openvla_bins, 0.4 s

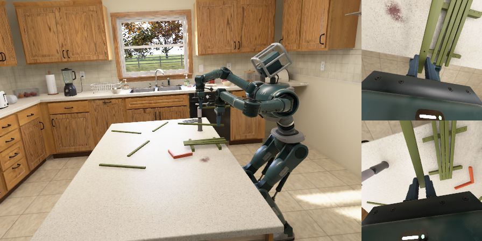R 152 -102 1882, 5 96 26, 8 26 -96, 17. L 250 23 1670, -5 97 25, -4 -25 97, 17. Base. Camera 662, -5 -96 -26

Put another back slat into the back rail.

128 128 128 128 128 128 0 154 184 169 130 139 116 0 128 128 128
